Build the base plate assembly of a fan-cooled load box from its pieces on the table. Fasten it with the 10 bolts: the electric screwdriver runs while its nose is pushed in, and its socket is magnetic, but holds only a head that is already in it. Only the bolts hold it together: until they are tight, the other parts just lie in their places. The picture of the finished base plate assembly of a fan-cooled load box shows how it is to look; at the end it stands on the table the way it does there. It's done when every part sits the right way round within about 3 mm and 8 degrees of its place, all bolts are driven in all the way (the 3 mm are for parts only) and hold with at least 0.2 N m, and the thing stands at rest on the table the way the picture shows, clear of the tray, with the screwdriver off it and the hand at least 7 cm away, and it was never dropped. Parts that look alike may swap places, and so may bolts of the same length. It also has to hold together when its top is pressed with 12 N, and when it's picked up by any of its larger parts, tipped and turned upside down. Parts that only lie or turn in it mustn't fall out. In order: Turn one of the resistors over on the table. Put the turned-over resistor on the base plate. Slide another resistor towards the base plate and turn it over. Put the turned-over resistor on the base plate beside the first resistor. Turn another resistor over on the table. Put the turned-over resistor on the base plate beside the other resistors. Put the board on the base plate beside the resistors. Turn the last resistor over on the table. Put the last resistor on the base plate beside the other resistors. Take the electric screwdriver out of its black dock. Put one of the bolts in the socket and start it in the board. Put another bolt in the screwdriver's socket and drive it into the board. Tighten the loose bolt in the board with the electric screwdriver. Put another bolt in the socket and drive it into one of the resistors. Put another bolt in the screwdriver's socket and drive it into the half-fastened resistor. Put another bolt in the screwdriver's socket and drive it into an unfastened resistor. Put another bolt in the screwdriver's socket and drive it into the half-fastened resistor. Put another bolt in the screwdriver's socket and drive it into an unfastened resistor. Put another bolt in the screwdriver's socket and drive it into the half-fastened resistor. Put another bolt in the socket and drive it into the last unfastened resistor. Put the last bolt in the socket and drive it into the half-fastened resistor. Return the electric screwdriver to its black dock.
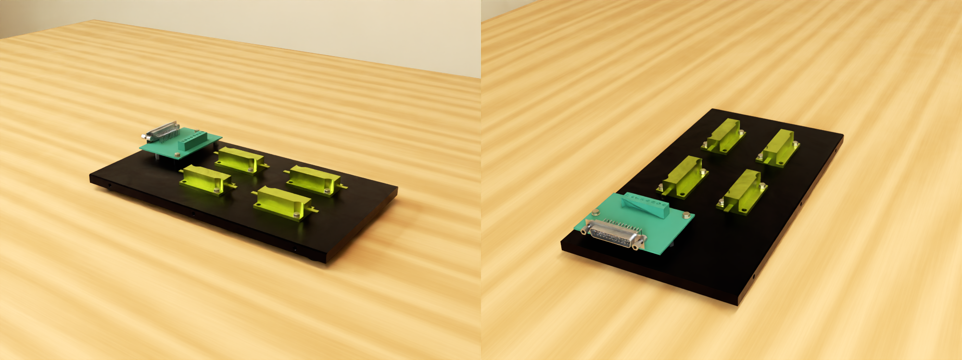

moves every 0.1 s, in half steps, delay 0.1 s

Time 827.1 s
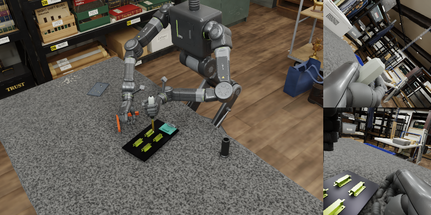C538 R449771565530582451455467417002t517535607i518559608m506544574r490540566l478539560e447719684 L462735556407492463462511592000t535436602i520461566m505462566r490466561l478467558e571738584

Lm500490494
hold
hold
Lr499492494
hold
hold
hold
hold
hold
Lr500492494
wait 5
Lr499493494
hold
Lr498493494
Lm499491493
hold
hold
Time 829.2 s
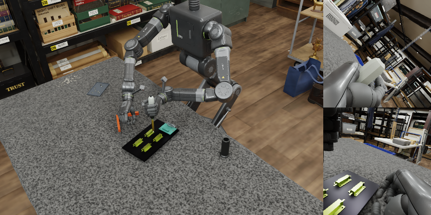C538 R449771565530582451455467417002t517535607i518559608m506544574r490540566l478539560e447719684 L462735556407492463462511592000t535436602i520461566m506462566r490466561l478467559e571738584

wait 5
Lr500492494
hold
hold
Lm500490494
hold
hold
hold
hold
Ll499491489
Lr498493494
hold
hold
L501498504
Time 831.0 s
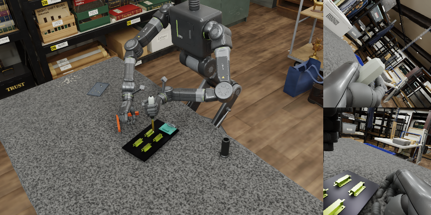C538 R449771565530582451455467417002t517535607i518559608m506544574r490540566l478539560e447719684 L462735556407492463462511592000t535436602i520461566m505462566r490466561l477468558e571738584

L499500506l500491489
L497500509
L497500507m500491493
L499500504
L500502502r500493493
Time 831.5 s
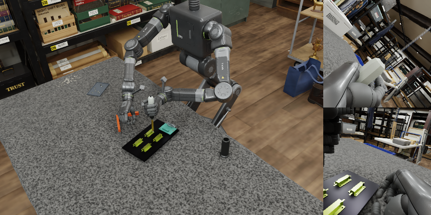C538 R449771565530582451455467417002t517535607i518559608m506544574r490540566l478539560e447719684 L461736557407492463462511592000t535436602i520461566m506462566r490466561l478468558e571738584

L500502502
L501502504
Lr499492494
L503500506
R500498502 L505500505
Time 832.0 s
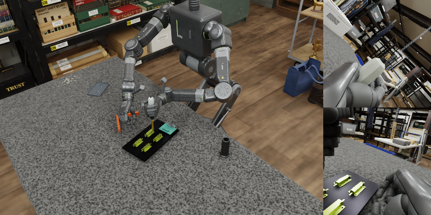C538 R449771565530582451455467417002t517535607i518559608m506544574r490540566l478539560e448719684 L461737557407492463462512592000t535436602i520461565m506462565r491466561l478468558e571739585

hold
Lm500490494
L498496502
hold
hold
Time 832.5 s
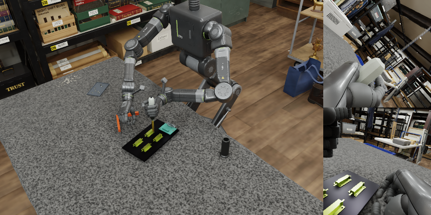C538 R449772565530582451455467417002t517535607i518559608m506544574r490540566l478539560e448719684 L462738557407491463462512592000t535436602i520461565m506462566r491466561l478468558e571739585

hold
hold
hold
Lm499490494
Lr499492495
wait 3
L498500502
L498502502
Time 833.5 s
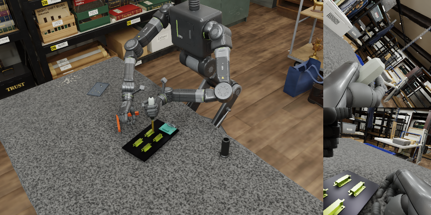C538 R449772565530582451455467417002t517535607i518559608m506544574r490540566l478539560e448719684 L461738557407492463462512592000t535436602i520461565m505462566r491466562l478468558e571739585

L501504504l500491490
L501506504
L500506502r498493494
L500508502
L500510502
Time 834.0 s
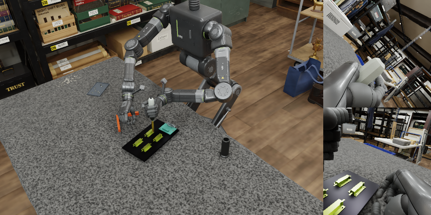C538 R449771565530582451455467417002t517535607i518559608m506544574r490540566l478539560e448719684 L461739557407492463463512592000t535436602i520460566m505462566r490466562l478467559e571739585

L502510502
L502510502
Lm500491493
L500508502
Lr499493494
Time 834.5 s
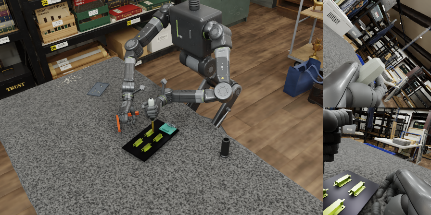C538 R449772565530582451455467417002t517535607i518559608m506544574r490540566l478539560e448719683 L461739557407492463463512592000t535436602i520460565m506462566r490466562l478467559e571739585

hold
hold
Lr500492494
hold
hold
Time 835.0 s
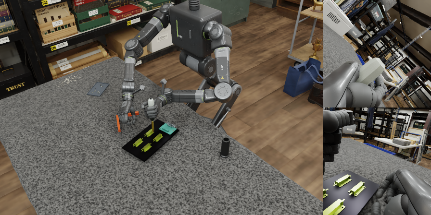C538 R449772565530582451455467417002t517535607i518559608m506544574r490540566l478539560e448719683 L461740557407493463463512592000t535436602i520460565m506462566r491466561l478467559e570739585

L501506504
hold
Ll499491489
hold
Lm499491494r498493493
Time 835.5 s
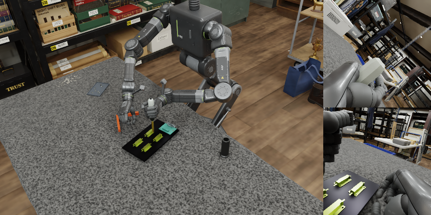C538 R449772565530582451455467417002t517535607i518559608m506544574r490540566l478539560e448719683 L461740557407493463463512592000t535436602i520460565m506462566r491466561l478467559e570740585

L501506504
hold
hold
hold
L503506504r499492494
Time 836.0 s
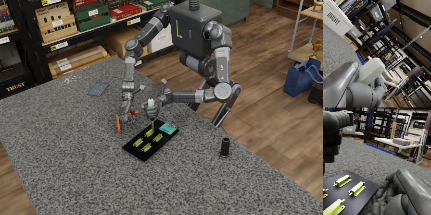C538 R449772565530582451455467417002t517535607i518559608m506544574r490540566l478539560e448719683 L461740557407493463463512592000t535436602i520460565m505462566r490466561l478467559e570740585

hold
hold
hold
hold
Ll500491489
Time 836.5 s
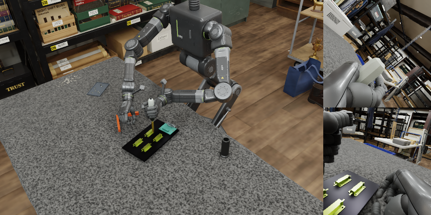C538 R449772565530582451455467417002t517535607i518559608m506544574r490540566l478539560e448719683 L461740557407492463463512592000t535436602i520460565m505462566r490466561l478467559e570740585

hold
L503508504
hold
L501508504
hold
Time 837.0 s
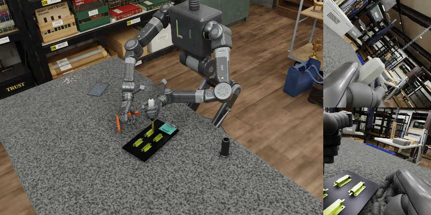C538 R449772565530582451455467417002t517535607i518559608m506544574r490540566l478539560e448719683 L461740557407492463463512592000t535436602i520460565m505462566r490466561l478467559e571740586

hold
hold
hold
hold
Lm500491494
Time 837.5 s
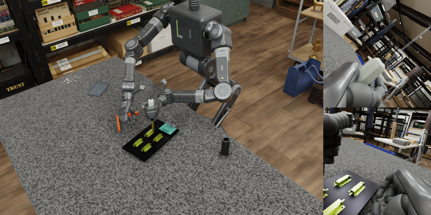C538 R449772565530582451455467417002t517535607i518559608m506544574r490540566l478539560e448719683 L461740557407493463463512592000t535436602i520460565m505462566r490466561l478467559e570740586

hold
Ll500492489
hold
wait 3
Ll499492489
hold
